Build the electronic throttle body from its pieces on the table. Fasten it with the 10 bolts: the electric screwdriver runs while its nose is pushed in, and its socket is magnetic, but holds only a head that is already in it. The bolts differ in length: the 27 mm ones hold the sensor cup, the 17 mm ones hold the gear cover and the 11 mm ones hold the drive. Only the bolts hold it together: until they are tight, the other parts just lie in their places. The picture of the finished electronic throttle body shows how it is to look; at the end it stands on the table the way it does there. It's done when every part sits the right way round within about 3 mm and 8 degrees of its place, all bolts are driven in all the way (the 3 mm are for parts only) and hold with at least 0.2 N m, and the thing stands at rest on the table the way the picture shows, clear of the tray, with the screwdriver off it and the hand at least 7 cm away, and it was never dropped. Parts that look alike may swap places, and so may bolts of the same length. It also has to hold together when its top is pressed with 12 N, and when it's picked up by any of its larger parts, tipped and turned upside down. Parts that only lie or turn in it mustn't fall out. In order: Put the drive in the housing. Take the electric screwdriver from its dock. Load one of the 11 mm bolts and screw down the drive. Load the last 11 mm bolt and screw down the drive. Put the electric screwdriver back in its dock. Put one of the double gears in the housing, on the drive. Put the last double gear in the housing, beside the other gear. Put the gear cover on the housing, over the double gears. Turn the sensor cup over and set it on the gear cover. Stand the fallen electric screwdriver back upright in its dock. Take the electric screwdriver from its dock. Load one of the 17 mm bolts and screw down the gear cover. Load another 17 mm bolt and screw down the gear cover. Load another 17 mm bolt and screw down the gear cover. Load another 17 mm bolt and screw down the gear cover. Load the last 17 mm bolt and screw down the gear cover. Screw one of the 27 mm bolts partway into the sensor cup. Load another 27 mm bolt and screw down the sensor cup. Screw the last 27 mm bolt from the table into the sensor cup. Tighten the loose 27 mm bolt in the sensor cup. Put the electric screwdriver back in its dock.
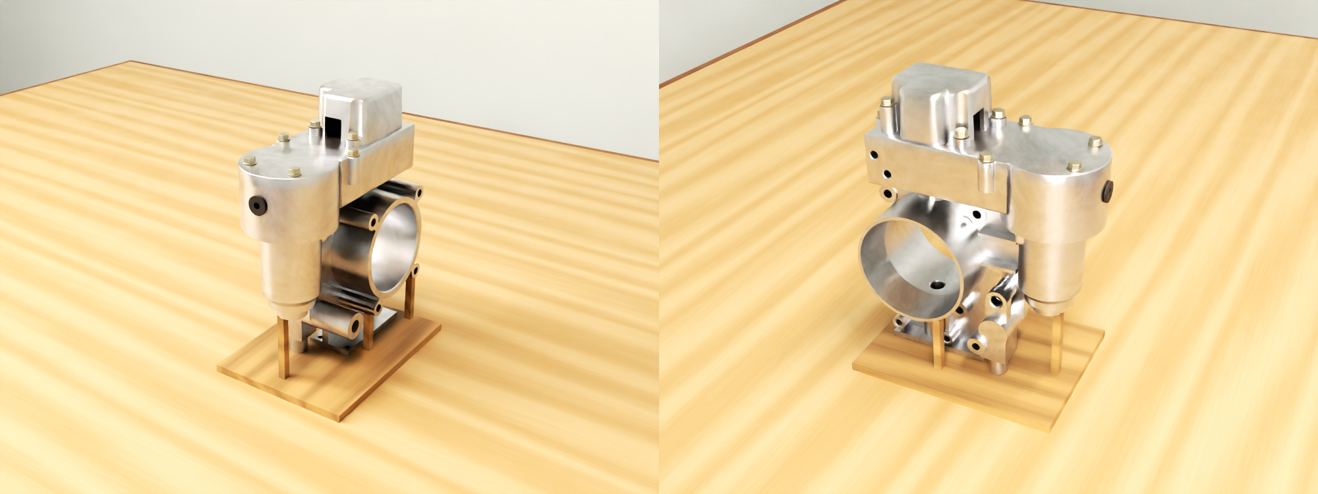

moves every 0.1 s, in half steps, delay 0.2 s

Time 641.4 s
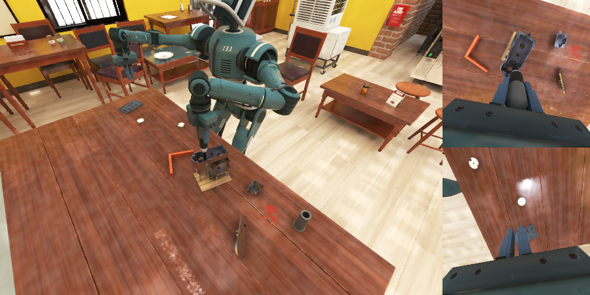C544 R375625513500600499425500433009e396594581 L483624387500600499567500426030e554591400

hold
hold
hold
hold
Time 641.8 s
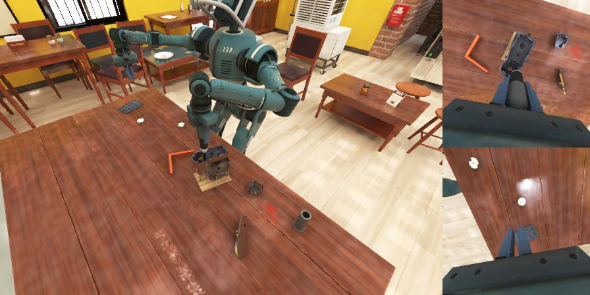C544 R375626513500600500425500433009e396594581 L484625387499600499567500426030e554592400

hold
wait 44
L498510501
L498506501
L500498500
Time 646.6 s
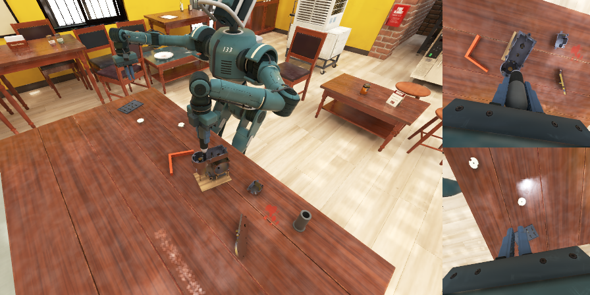C544 R375626513500600500425500433009e396594581 L484625387499600499567500426030e554592400

L500488500e502488499
R500500500e500500500 L500474500e500474500
L502454499e499462502
Re500506500 L506438498500498500500e499456504
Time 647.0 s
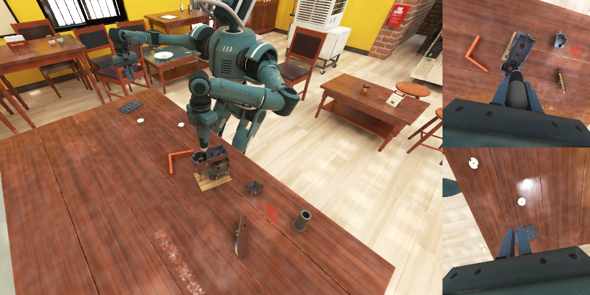C544 R375626513501600500425500433009e396594581 L483623387500600500567500426030e554591400

L511430495500496500500e502450506
L525430486500490500500e513446509
L539436478500484500500e526452511
L555440469500480500500e535460513
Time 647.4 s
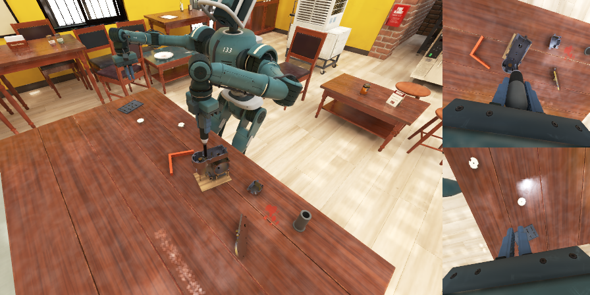C544 R375626513501600500425500433009e396594581 L485610386499600500569500427030e554582401

L570444462500476500500e542466515
L581450457500470500500e547472517
L584456454500468500500
L586464453499468498500e544488514
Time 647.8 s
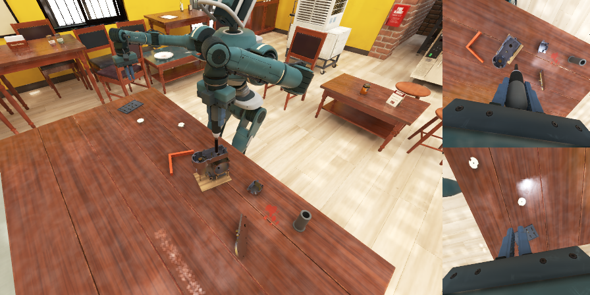C544 R375626513501600500425500433009e396594581 L498598379499600500580501439030e561573403

L588474453499470498500e545484518
L594482451500470500500e546486520
L598490450500468500500e544492520
L597496448498468499500
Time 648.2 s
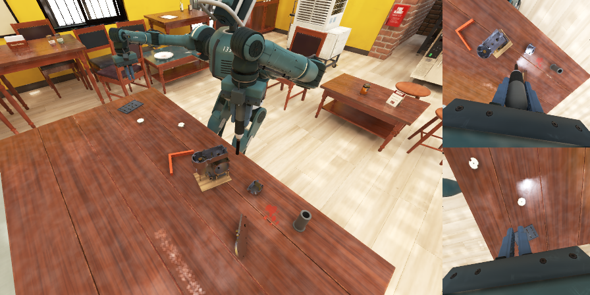C544 R375626513500600500425500433009e396594581 L517591368500600500591500460030e571569407

L593502449498470499500e529502512
L589508448500470500500
L585512448500470500500
L580522453499468498500
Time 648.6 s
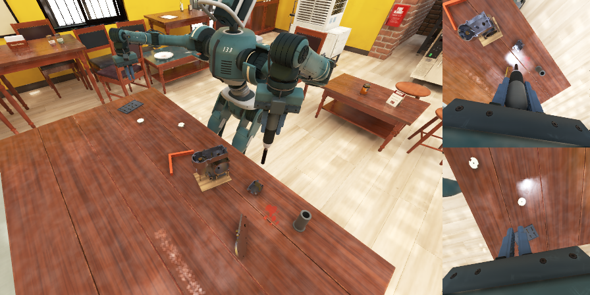C544 R375626513501600500425500433009e396594581 L538591357499600500598501482030e579569410

L573534459499470498500
L567550465499470498500
L564564468499470498500
L560572470498470501500
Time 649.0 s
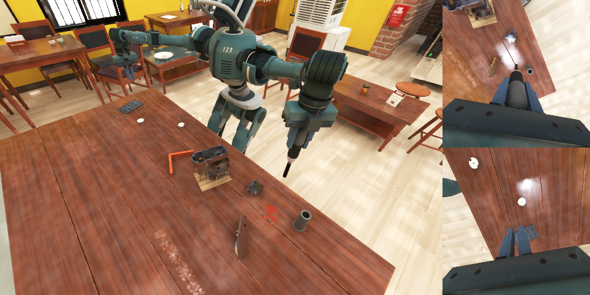C544 R375626513501600500425500433009e396594581 L554597348499600500600501505030e582572411

L556578471498470501500
L552578472500470500500
L548574473499472498500
L541562475499476498500
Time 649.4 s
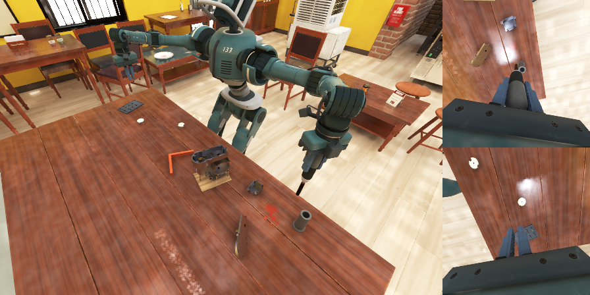C544 R375626513500600500425500433009e396594581 L567614341500600500596500527030e586579411

L534552480498480501500
L523534485498486501500
L516522491500492500500
L507508496500496500500
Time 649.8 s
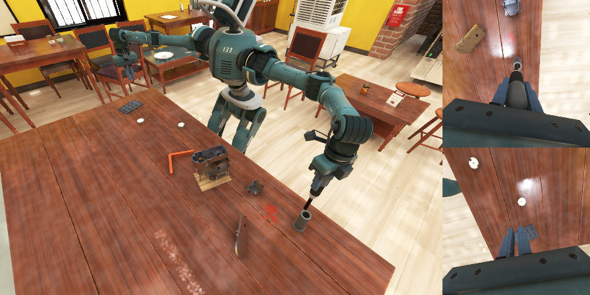C544 R375626513500600500425500433009e396594581 L575627337500600499590500543030e586583410

hold
hold
hold
hold
hold
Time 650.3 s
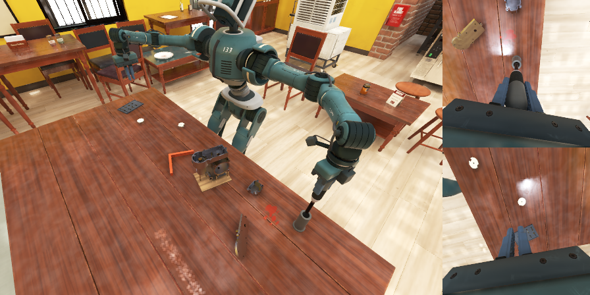C544 R375626513500600500425500433009e396594581 L577629336500600499589500545030e585583410

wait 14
L500500500
L500504500
L502510499
L504522499
L504536499
L502548499
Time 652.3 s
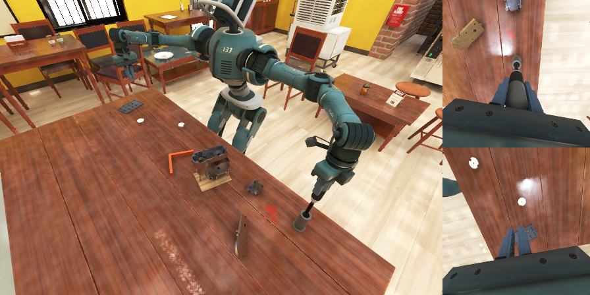C544 R375626513501600500425500433009e396594581 L577630336500600499589500545030e585584410

L500554500
L500556500
L499556502
L499550502
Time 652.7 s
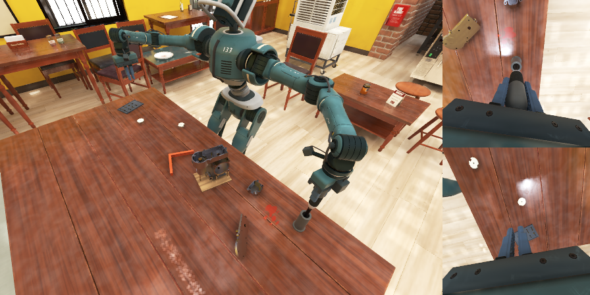C544 R375626513500600500425500433009e396594581 L577640335500600499589500545030e586586410

L500542500
L500530500
L500522500
L502514499
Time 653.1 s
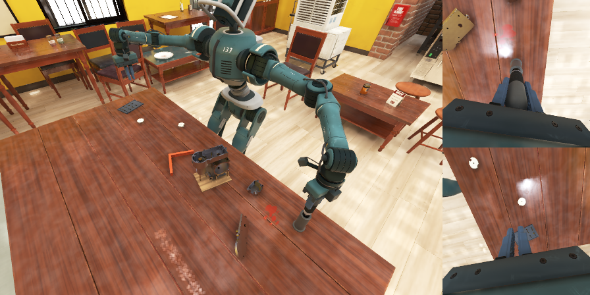C544 R375626513500600500425500433009e396594581 L577652335500600499589500545030e586589410

L502506499
L500502500
hold
hold
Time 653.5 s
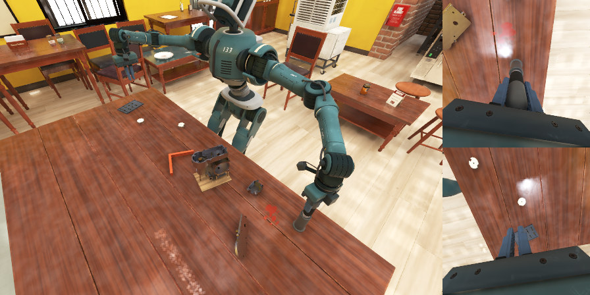C544 R375626513500600500425500433009e396594581 L578655335500600499589501545030e585590409

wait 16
L501498502501500498500
hold
hold
hold
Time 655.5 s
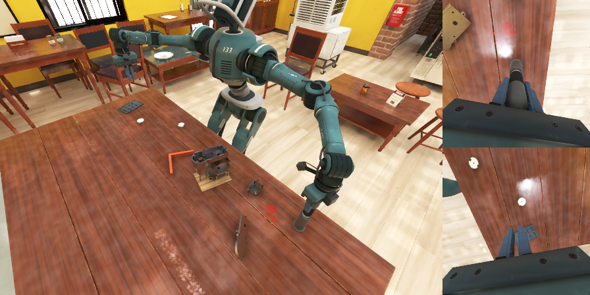C544 R375626513501600500425500433009e396594581 L577656335500600499589500545030e585590409

hold
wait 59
R500504500
R498512499500500500503 L501500502500500500515
R497526497 L501500502500500500507
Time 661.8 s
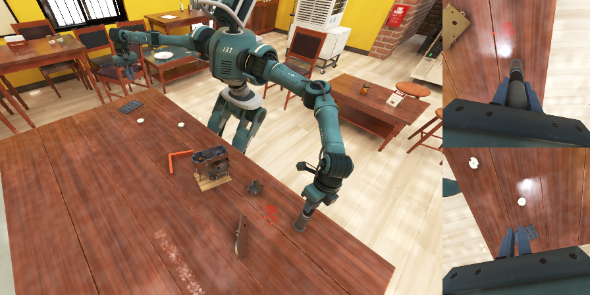C544 R375626513501600500425500433009e396594581 L577656335500600499589500545030e585590409

R498538492500502500516 L501498502502500499521
R498554488
R498568486500502500522 L499500498500500500500
R496580487500504500500
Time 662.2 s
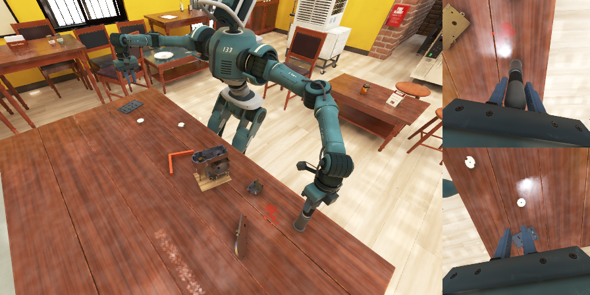C544 R374632512500600500425500434025e396596581 L578655336500600499589500545041e585590409

R494588485500504500518 L500496500
R494592485 L500484500
R496592487498502501500 L500472500
R498590486498504501500 L498454501
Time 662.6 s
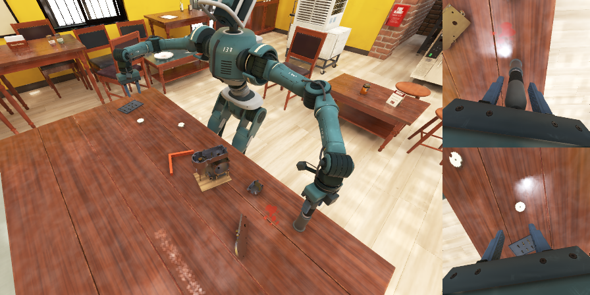C544 R373650508501600500423501436054e396602580 L578655335500600499589500545052e585590409

R498588486500504500500 L498440501
R496584487500504500500 L500428500
R496578487 L502422499
R497564489 L502428499
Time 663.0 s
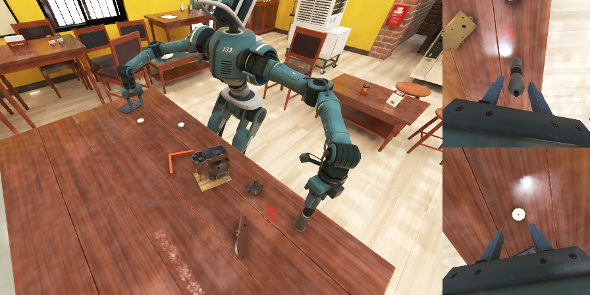C544 R373669505501600500422501438054e397609577 L577644335500600499589500545052e586588410

R497550490 L501442502
R498534494499502502500 L502458501
R499520498 L502472499
R500510500500500500500 L500486500
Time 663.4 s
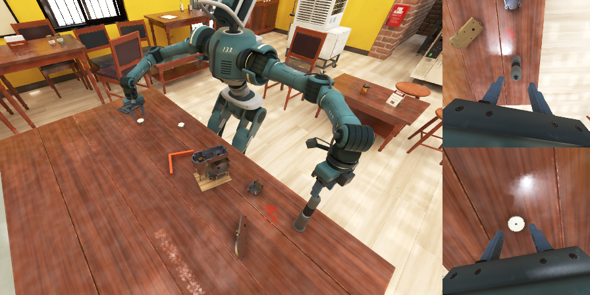C544 R372682503501600500421501438054e397614573 L578630336500600499589500545052e585585410

hold
hold
hold
hold
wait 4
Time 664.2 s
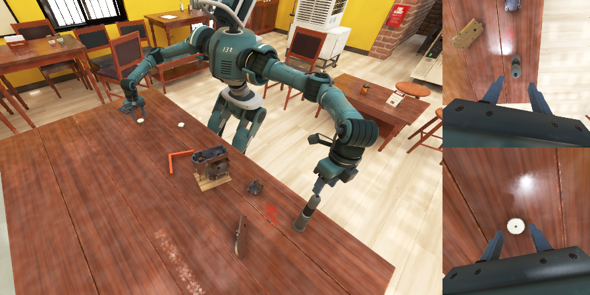C544 R372684503501600500421500438054e398615573 L578627336500600499589500545052e584583409

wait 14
R500502500
R502508499
R502516499
R502522499
R502522499
R500520500
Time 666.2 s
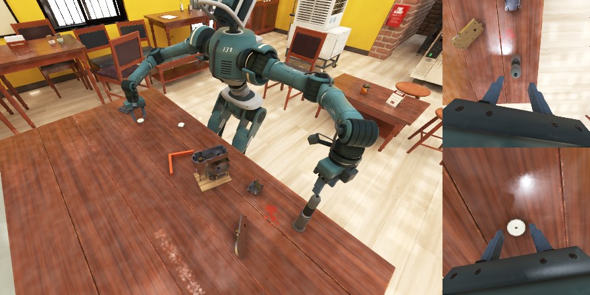C544 R372687503501600500421500439054e398616572 L578627336500600499589500545052e584583409

R498514501
R500508500
R500504500502502501460
R500502500502500501460
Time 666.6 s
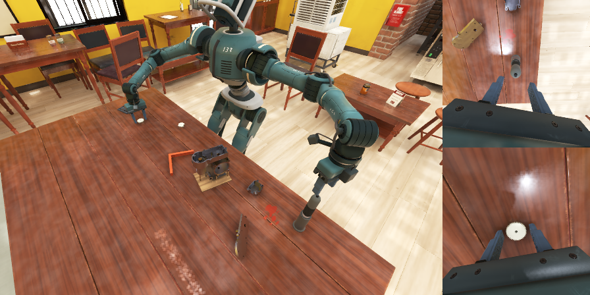C544 R372690503501600500421500438054e398618572 L578627335500600499589500545052e584583409

R499500498500500500460
R500500500500500500460
R500500500500500500490
R500500500500500500490
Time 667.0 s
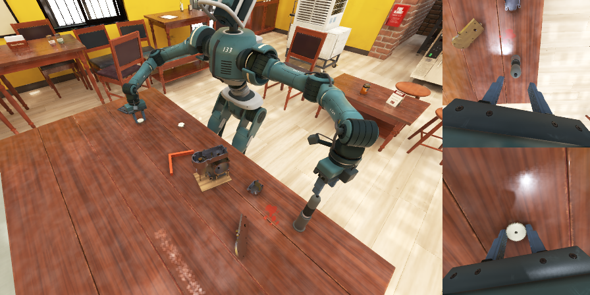C544 R372691503500600500421501439040e398618571 L578627335500600499589500545052e584583409

R500500500500500500490
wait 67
R500496500 L495498504
R500490500 L488498510502500501500
R501478498498500499500 L475498520506502505500
R503468495497502497500 L462500532509502508500
R512458490494506493500 L444502544509502510500
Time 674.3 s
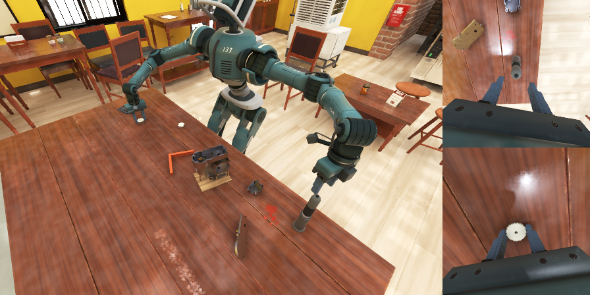C544 R372690503500600501421501439040e398617571 L577627336500600500589500545052e585584410

R525452480488508487500 L431502554512504511500
R543450468480514477500 L422502561514504512500
R556450458474520468500 L418500566515504514497
R571452443469524459500 L416500569515504516500
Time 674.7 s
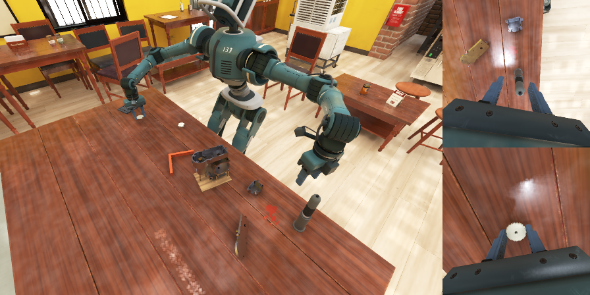C544 R375681501505600495419501441040e398615573 L565627345494600506590503544052e589586412

R580452432463526453500 L419502570517504516493
R587452428464526448500 L417500571517504516500
R588450430464526444500 L414498569515504516494
R587448428466524441500e512528505 L416496569515504516500
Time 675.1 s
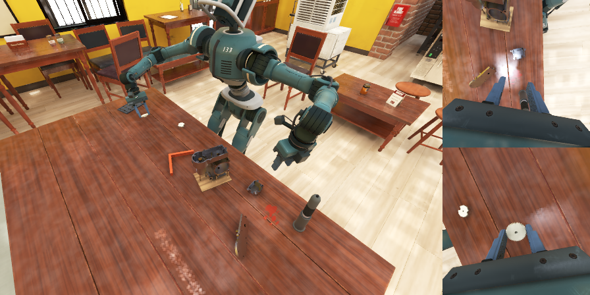C544 R390671489530591470412514454040e399616576 L548627360484597517591507541042e592589414

R585446429468522441500 L416496567515504516497
R586446431469520438500 L416496569515504516500
R585444435470516436500 L414498569515504516500
R583442436470512436500 L414496569515504516500e489488493
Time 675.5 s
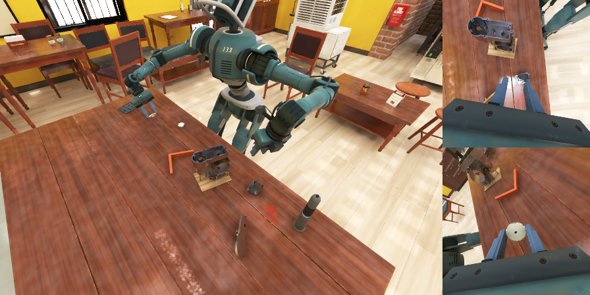C544 R408659474555562443416540463040e401623576 L530627374474592528591513540033e593589414

R580440432472510435500 L414498567515504516500
R581442434472506435500 L414500567515502516500
R582446438474502435500 L416502567515502516500
R577446442475500437500 L417498564516502518500e478488488
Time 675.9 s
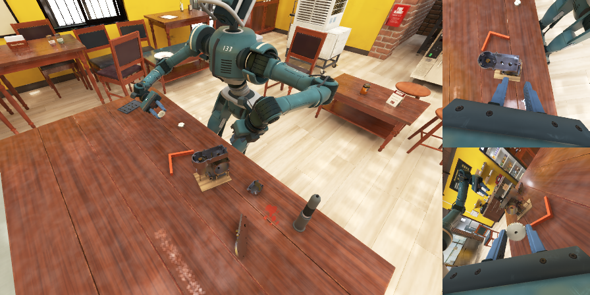C544 R426647459568518429439568459040e407634572 L512626389465586538590519539033e591587413

R570446448476498440500e567576438 L418498566514504519500
R558452456478496448500 L416498567513504517500e468488484
R545462463483496457500 L416498567515502516500
R530472476487496470500 L413492566513502517500
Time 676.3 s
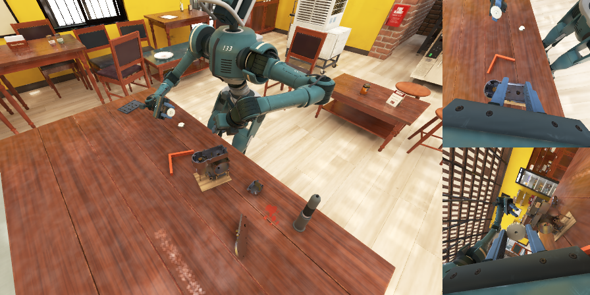C544 R442635447566473430474579445040e420650559 L495626403457576548588526539033e586586410

R519486486492498481500 L413496566513502517500e453488481
R508492493 L411496566514502519500
R503500497499500498500 L413496566513502517500
R502500499 L420498561511502516500
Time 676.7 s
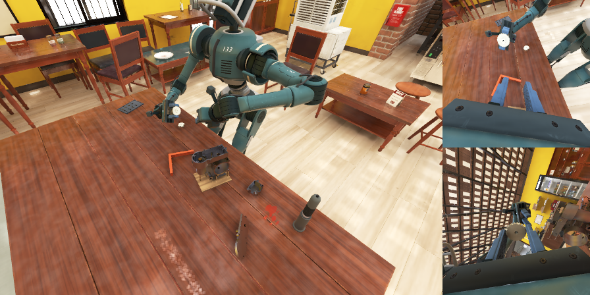C544 R449629441558451435495577437040e431657551 L477625418450566556586531540033e576583406

L429500557510500514500e446500487
L443504546508500512500
L454504535505500509500
L471504521504500505500
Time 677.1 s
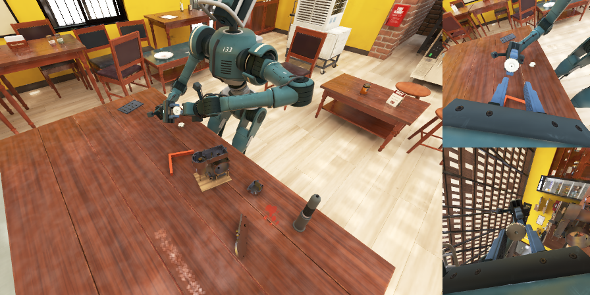C544 R450628441558450435496577436040e431658550 L460625431444555563583537542033e565583402

L485504513503500503500
L493502506
hold
hold
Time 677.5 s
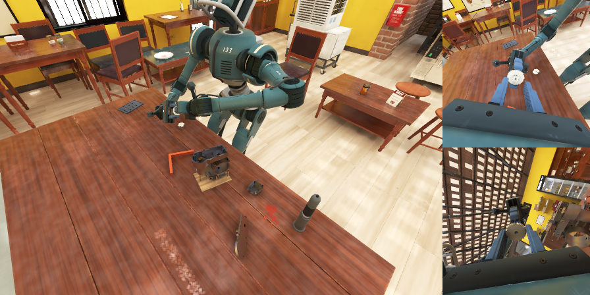C544 R450628441558450435496577436040e431658550 L454625437443550564582539542033e559584401

hold
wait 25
L498500501500500500503
L497502503
L493506506500500500491
